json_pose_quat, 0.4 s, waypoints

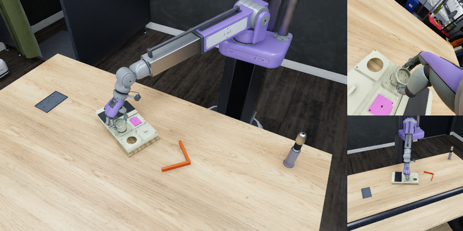R 772 -337 98, -17 7 -98, 91 -37 -18, 45, tips 15 18 122, 24 78 123, 6 77 123, -8 28 64, -17 31 57. Base. Camera 1427 284 1021, -63 -33 -71, -47 88 1
{"arm": {"position": [0.772, -0.337, 0.098], "rotation": [0.076, -0.825, -0.557, 0.052], "gripper": 0.045, "thumb": [0.015, 0.018, 0.122], "index": [0.024, 0.078, 0.123], "middle": [0.006, 0.077, 0.123], "ring": [-0.008, 0.028, 0.064], "little": [-0.017, 0.031, 0.057]}, "base": [0.000, 0.000, 0.000]}

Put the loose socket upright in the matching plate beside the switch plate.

{"arm": {"position": [0.772, -0.337, 0.096], "gripper": 0.030, "thumb": [0.015, 0.027, 0.121], "index": [0.024, 0.077, 0.123], "middle": [0.006, 0.070, 0.121], "ring": [-0.008, 0.028, 0.063], "little": [-0.016, 0.031, 0.057]}}
